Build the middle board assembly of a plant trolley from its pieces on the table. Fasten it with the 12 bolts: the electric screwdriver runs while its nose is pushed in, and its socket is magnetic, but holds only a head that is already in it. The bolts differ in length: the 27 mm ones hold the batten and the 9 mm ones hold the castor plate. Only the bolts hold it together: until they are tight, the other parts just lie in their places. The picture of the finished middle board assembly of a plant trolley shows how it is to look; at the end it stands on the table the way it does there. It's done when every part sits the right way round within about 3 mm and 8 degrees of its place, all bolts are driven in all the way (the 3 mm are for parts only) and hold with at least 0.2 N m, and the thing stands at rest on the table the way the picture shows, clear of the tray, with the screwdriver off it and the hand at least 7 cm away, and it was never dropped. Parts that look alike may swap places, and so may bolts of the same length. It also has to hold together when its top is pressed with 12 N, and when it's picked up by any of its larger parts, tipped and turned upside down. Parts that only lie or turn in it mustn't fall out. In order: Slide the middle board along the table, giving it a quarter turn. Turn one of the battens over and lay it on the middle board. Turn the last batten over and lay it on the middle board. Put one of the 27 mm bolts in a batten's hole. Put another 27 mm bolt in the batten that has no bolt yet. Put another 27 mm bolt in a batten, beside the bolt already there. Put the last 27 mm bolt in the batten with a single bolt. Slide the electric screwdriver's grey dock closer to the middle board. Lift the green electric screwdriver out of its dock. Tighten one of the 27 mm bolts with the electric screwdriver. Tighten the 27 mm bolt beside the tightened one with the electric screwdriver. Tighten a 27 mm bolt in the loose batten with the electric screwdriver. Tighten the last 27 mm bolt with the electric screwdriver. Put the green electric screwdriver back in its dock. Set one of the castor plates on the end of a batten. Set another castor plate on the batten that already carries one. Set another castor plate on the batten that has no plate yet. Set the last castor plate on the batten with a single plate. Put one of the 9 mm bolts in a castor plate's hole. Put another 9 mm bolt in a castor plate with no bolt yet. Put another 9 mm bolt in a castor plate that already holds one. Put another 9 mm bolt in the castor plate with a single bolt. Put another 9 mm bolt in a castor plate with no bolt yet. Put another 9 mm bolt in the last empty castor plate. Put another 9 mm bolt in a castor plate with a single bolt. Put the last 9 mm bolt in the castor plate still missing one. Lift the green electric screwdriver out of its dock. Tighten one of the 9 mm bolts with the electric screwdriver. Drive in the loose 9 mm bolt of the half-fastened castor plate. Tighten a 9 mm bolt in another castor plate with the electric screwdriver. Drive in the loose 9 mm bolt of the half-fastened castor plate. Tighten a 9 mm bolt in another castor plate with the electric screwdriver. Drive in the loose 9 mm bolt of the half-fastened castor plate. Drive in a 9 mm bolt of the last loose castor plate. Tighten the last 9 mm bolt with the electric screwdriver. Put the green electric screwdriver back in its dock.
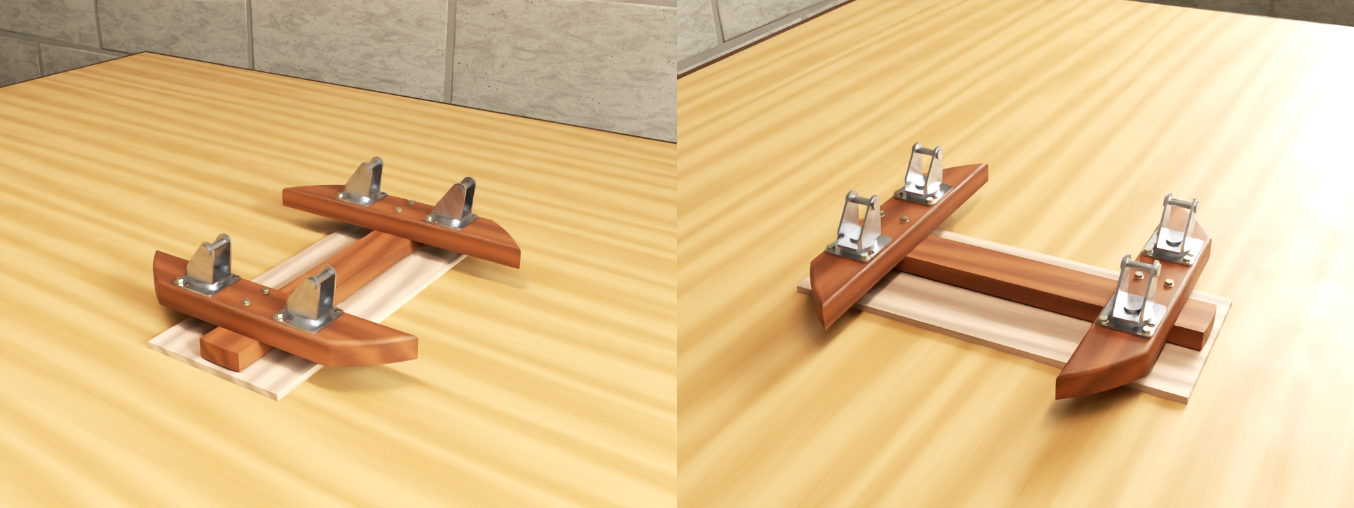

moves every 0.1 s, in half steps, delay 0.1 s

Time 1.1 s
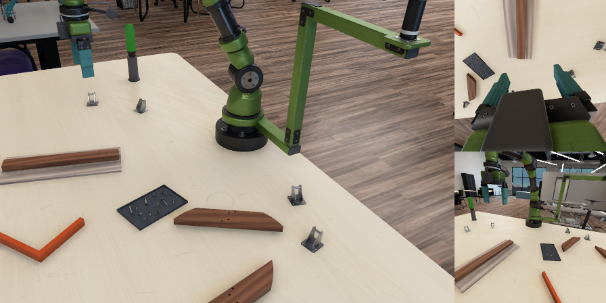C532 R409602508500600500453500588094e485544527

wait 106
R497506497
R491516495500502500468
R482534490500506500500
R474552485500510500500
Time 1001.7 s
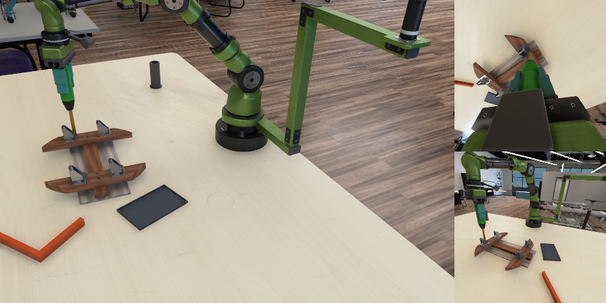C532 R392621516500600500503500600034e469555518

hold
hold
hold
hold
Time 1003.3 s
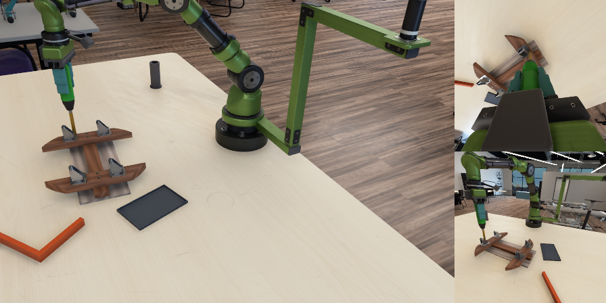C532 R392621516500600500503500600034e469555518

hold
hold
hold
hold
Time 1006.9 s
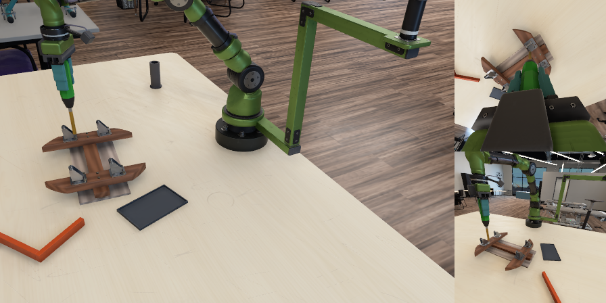C532 R395616509500600500504500600034e472553518

R500502500500500500500
hold
hold
hold
hold
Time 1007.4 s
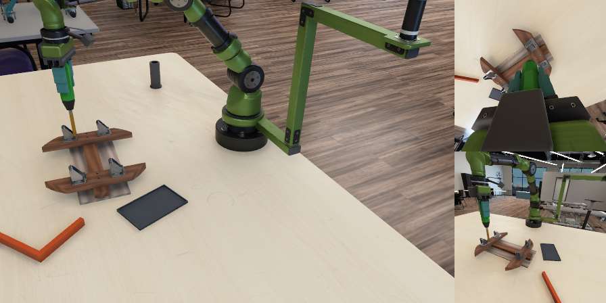C532 R395617509500600500504500600034e472553517

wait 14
R501500498
R501502498
R501504498
R502504501
hold
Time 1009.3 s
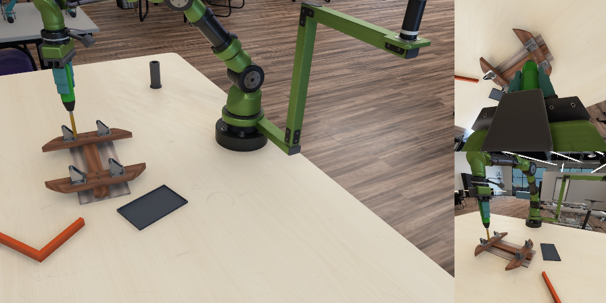C532 R395618509500600500504500600034e472553517

R499500502
hold
hold
R497498500
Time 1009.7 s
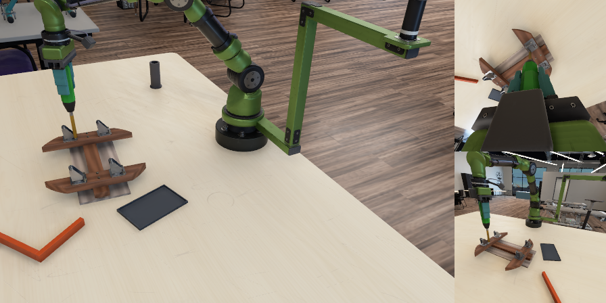C532 R395618509500600500504500600034e472553517

R498498499
R500498497
hold
R503500500
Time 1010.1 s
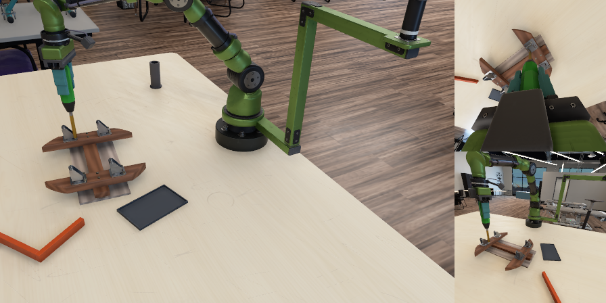C532 R395618509500600500504500600034e472554517

R502502501
R502504501
R500506500
R500506500
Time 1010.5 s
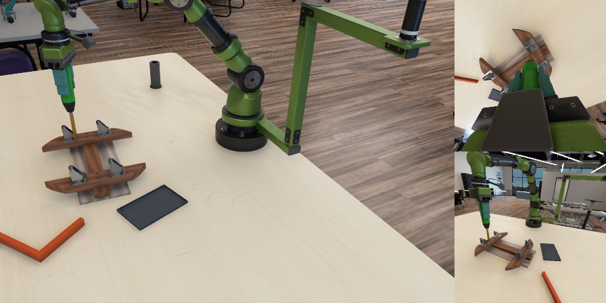C532 R395618509500600500503500600034e472553517

R500506500
R500508500
R500512500
R500514500
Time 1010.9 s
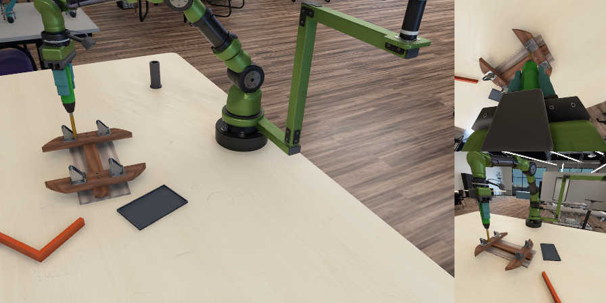C532 R395619509500600500504500600034e472553517

R500514500
R498510499
hold
R500508500
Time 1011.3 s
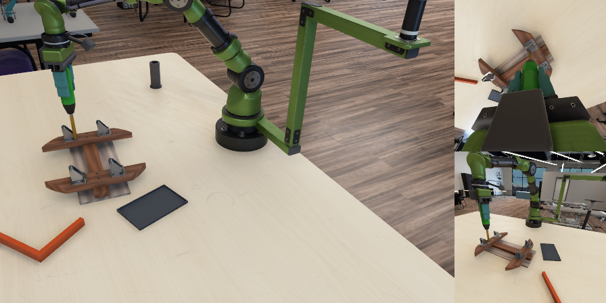C532 R395620509500600500504500600034e471554517

hold
hold
hold
hold
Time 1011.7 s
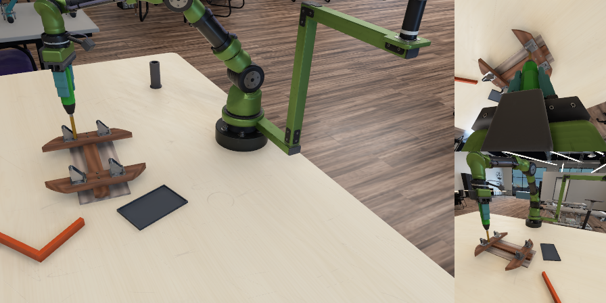C532 R395620509500600500504500600034e471554517

R500510500
hold
hold
hold
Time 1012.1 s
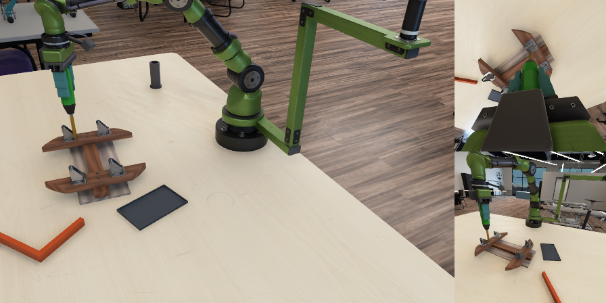C532 R395620509500600500504500600034e471554517

hold
hold
hold
hold
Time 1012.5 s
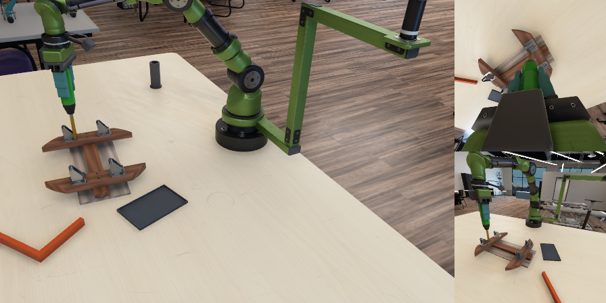C532 R395620509500600500504500600034e471554517

hold
hold
hold
R500508500
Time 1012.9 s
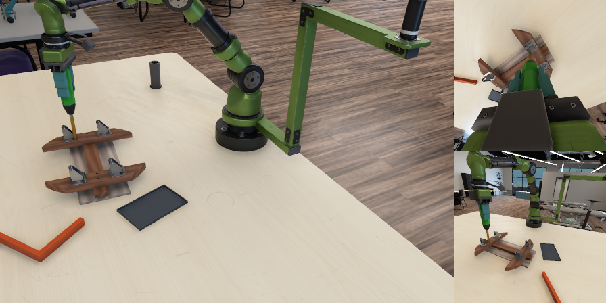C532 R395620509500600500504500600034e471554517

hold
hold
hold
R500508500
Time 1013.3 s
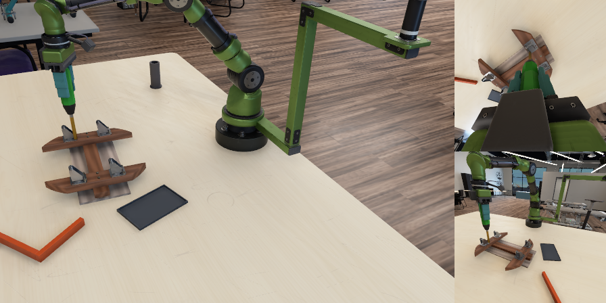C532 R395620509500600500504500600034e471554517

hold
hold
R500508500
hold
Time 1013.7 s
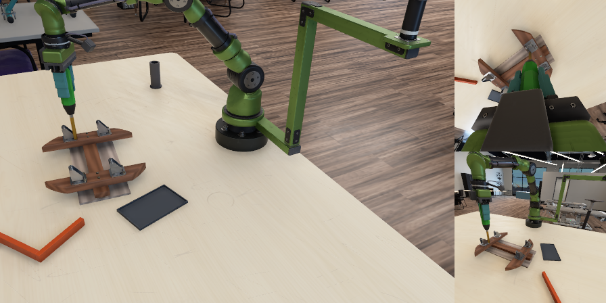C532 R395620509500600500504500600034e471554517

hold
R501508498
hold
R500508500
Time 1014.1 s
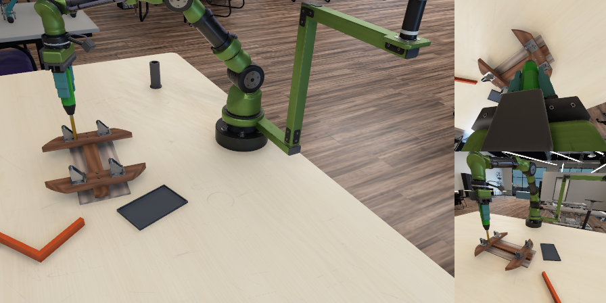C532 R395621509500600500503500600034e471554517

R498508499
hold
hold
hold
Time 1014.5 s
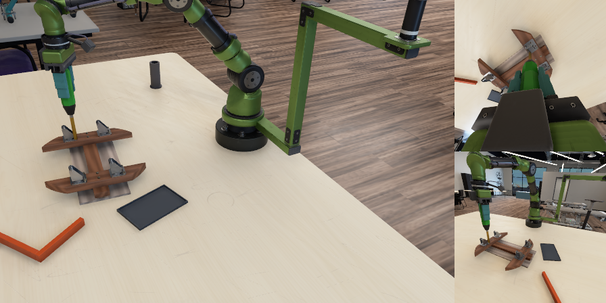C532 R395621509500600500504500600034e471554517

hold
hold
hold
hold
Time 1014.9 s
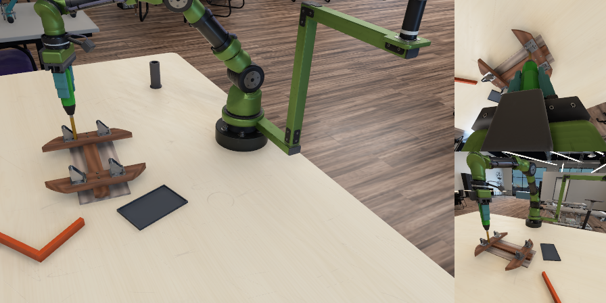C532 R395621509500600500504500600034e471554517

hold
hold
hold
hold
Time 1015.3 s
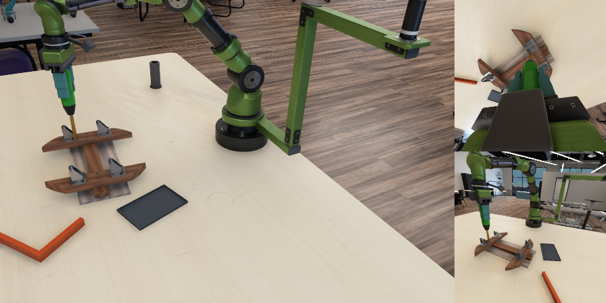C532 R395621509500600500504500600034e471554517

hold
hold
hold
hold
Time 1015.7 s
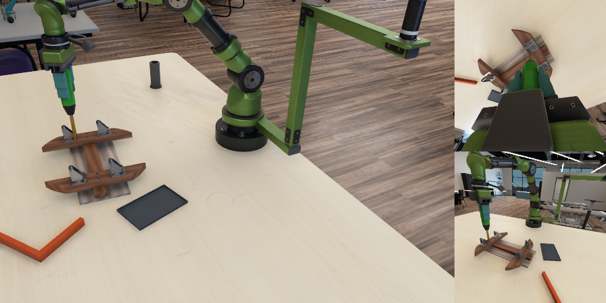C532 R395621509500600500504500600034e471554517

hold
hold
hold
hold
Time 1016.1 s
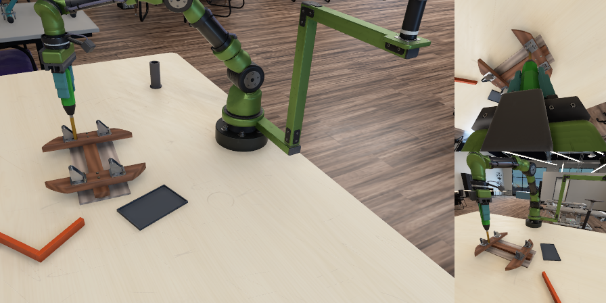C532 R395621509500600500504500600034e471554517

hold
hold
hold
hold
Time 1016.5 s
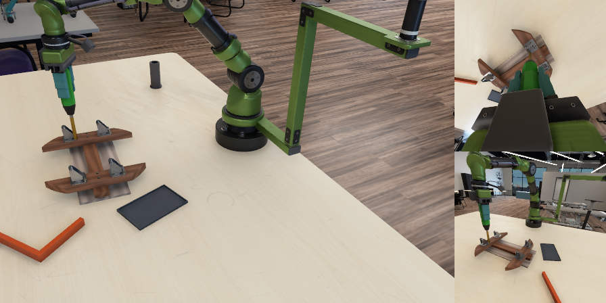C532 R395621509500600500504500600034e471554517

hold
hold
hold
hold
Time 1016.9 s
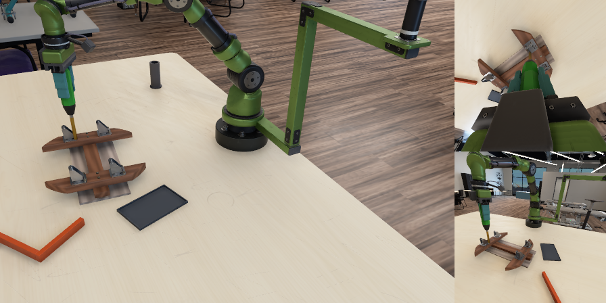C532 R395621509500600500504500600034e471554517

hold
hold
hold
hold
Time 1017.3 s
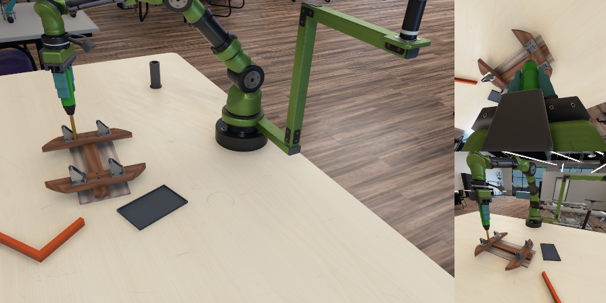C532 R395621509500600500504500600034e471554517

hold
hold
hold
hold
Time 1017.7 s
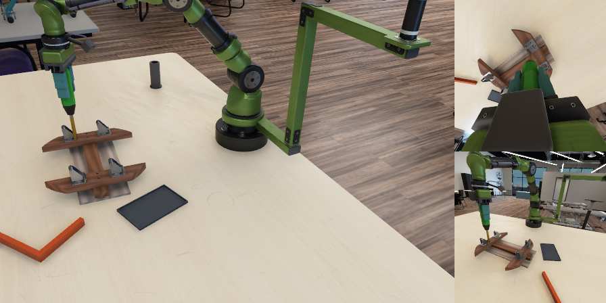C532 R395621509500600500504500600034e471554517

hold
hold
hold
hold
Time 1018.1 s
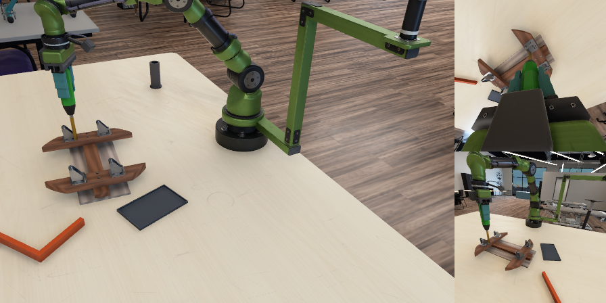C532 R395621509500600500504500600034e471554517

hold
hold
hold
hold
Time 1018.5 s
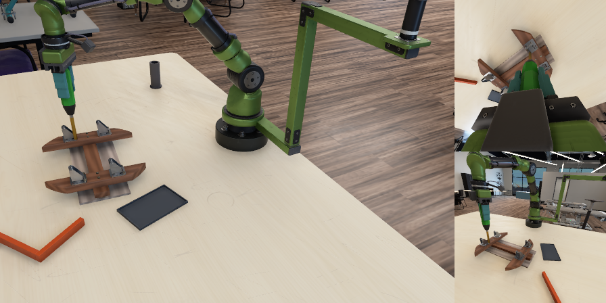C532 R395621509500600500504500600034e471554517

hold
hold
hold
hold
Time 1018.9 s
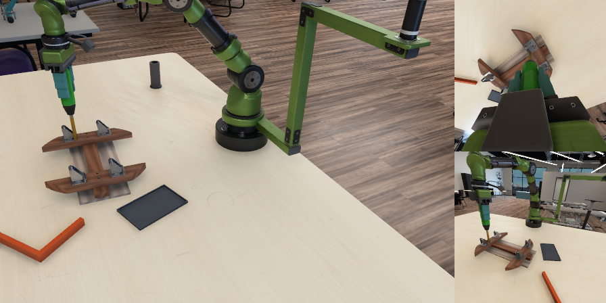C532 R395621509500600500504500600034e471554517

hold
hold
hold
hold
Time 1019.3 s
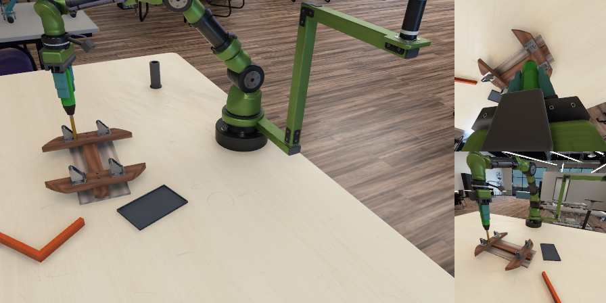C532 R395621509500600500504500600034e471554517

hold
hold
hold
hold
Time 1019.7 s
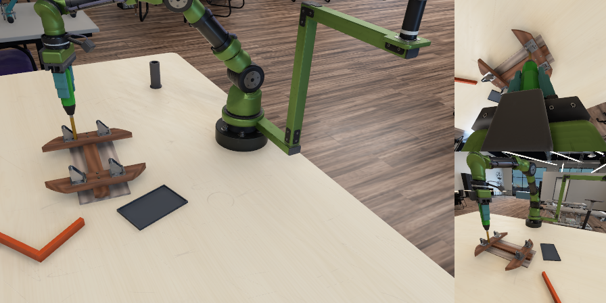C532 R395621509500600500504500600034e471554517

hold
hold
hold
hold
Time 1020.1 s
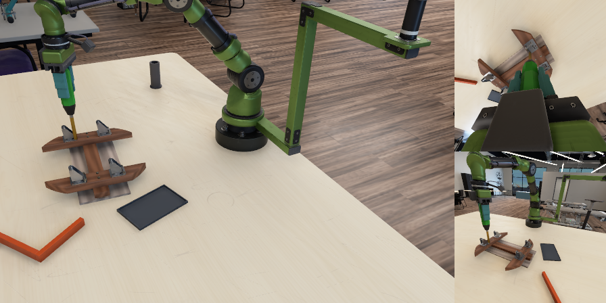C532 R395621509500600500504500600034e471554517

hold
hold
hold
hold
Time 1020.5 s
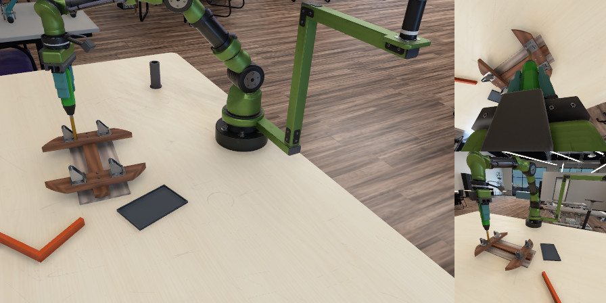C532 R395621509500600500504500600034e471554517

hold
hold
hold
hold
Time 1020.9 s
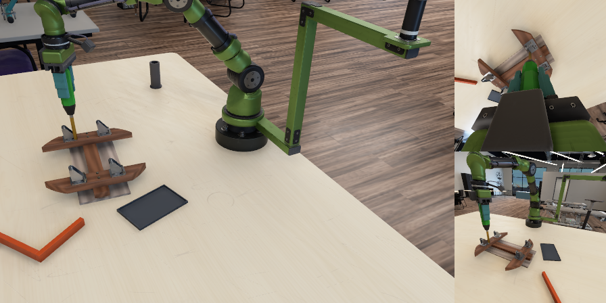C532 R395621509500600500504500600034e471554517

hold
hold
hold
hold
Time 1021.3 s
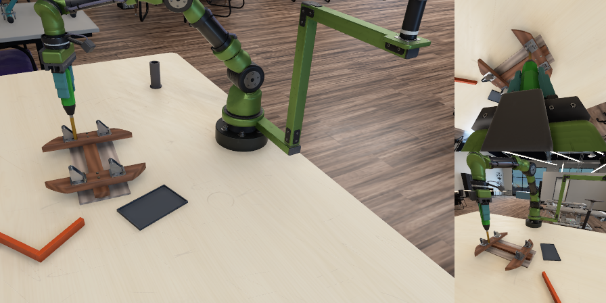C532 R395621509500600500504500600034e471554517

hold
hold
hold
hold
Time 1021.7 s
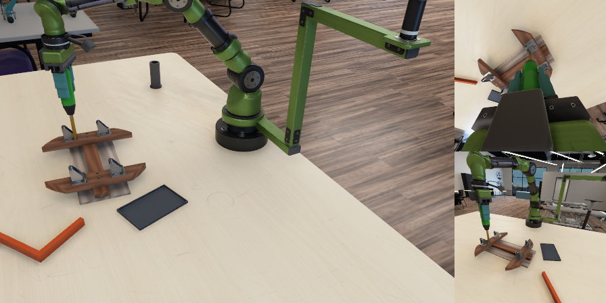C532 R395621509500600500504500600034e471554517

hold
hold
hold
hold
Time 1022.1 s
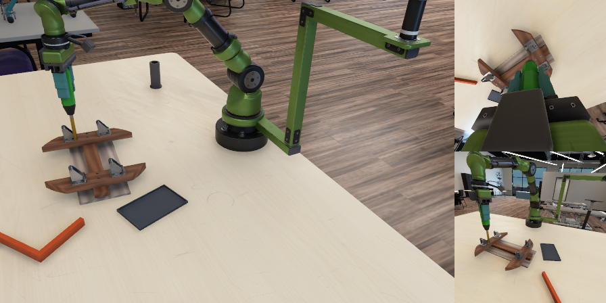C532 R395621509500600500504500600034e471554517

hold
hold
hold
hold
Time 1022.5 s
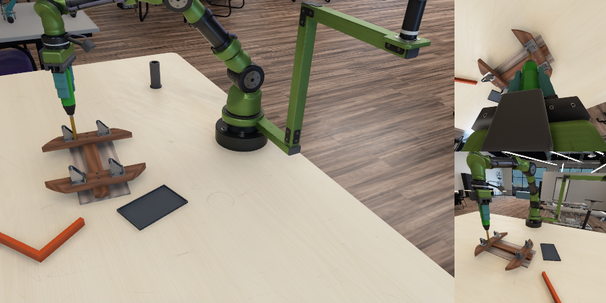C532 R395621509500600500504500600034e471554517

hold
hold
hold
hold
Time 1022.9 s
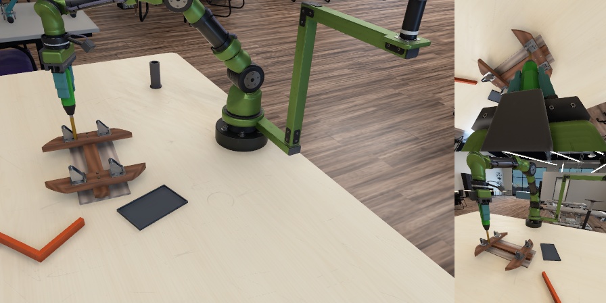C532 R395621509500600500504500600034e471554517

hold
hold
hold
hold
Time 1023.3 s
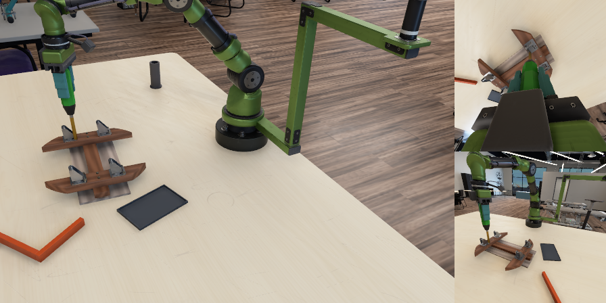C532 R395621509500600500504500600034e471554517

hold
hold
hold
hold
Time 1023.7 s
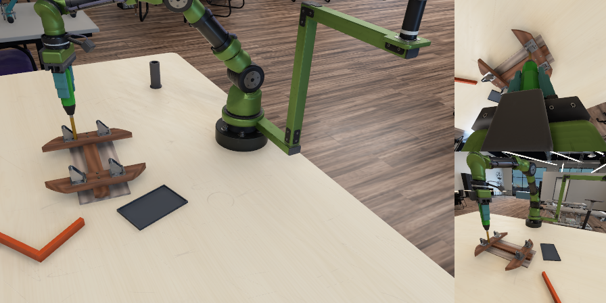C532 R395621509500600500504500600034e471554517

hold
hold
hold
hold
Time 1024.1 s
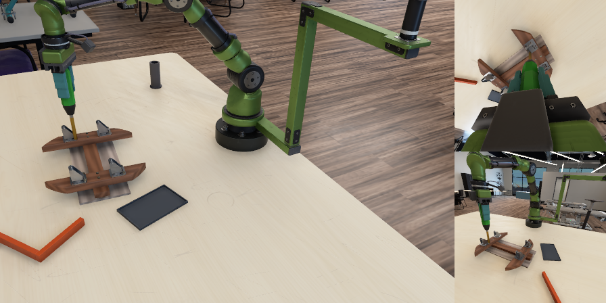C532 R395621509500600500504500600034e471554517

hold
hold
hold
hold
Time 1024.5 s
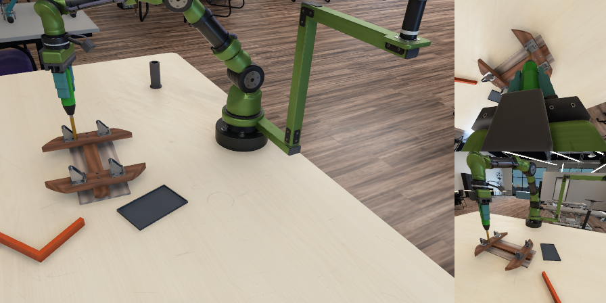C532 R395621509500600500504500600034e471554517

hold
hold
hold
hold
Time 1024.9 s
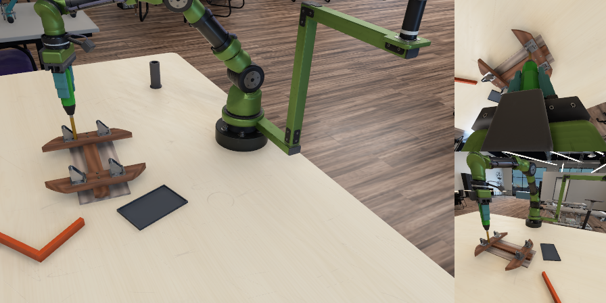C532 R395621509500600500504500600034e471554517

R500508500500500500500
R500502497
R501498496504500501500
R503500481514500502500
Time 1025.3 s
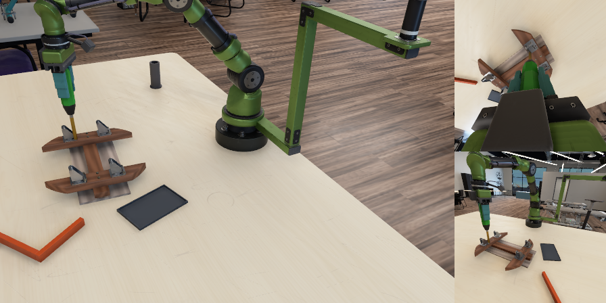C532 R395620509500600500504500600034e471554517

R505504470523500504500
R508506464529500507500
R508508464529500507500
R508512464529500507500
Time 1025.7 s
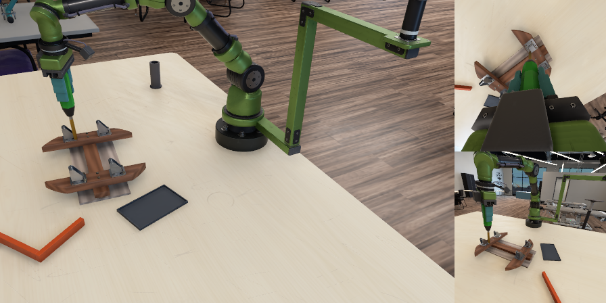C532 R396620503497599516504484599034e473555510

R508512464529500507500e509522447
R508512464527500505500
R506508466524500506500
R505490473514500505500
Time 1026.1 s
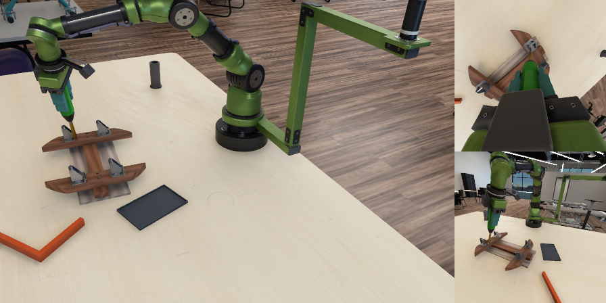C532 R397622495493592538505462593034e475560499

R506468478504500501500
R506458478497500500500
R509460471493500499500
R520468453480500498500
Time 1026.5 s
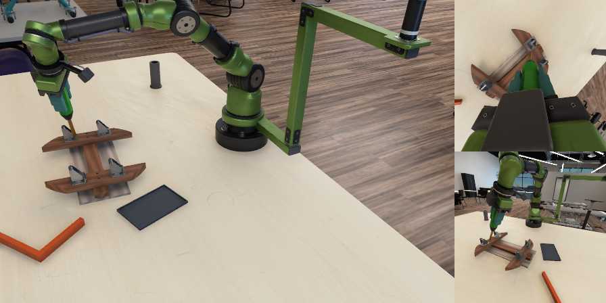C532 R399618490491590543506457590034e475562496

R533478433467500498500
R543484418458500493500
R548490415454498489500
R544502432461500490500
